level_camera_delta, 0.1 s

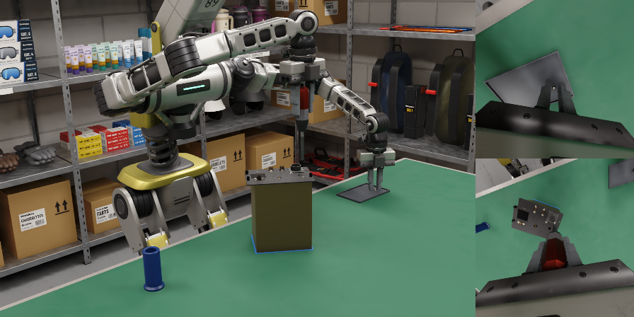R 150 307 1385, 0 100 0, 80 0 59, 33. L 418 644 1718, 0 100 0, 100 0 7, 15. Base. Camera 1420, -1 30 95, 100 4 0

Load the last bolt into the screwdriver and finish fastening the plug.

R500499500500500500490 L500495499500500500494
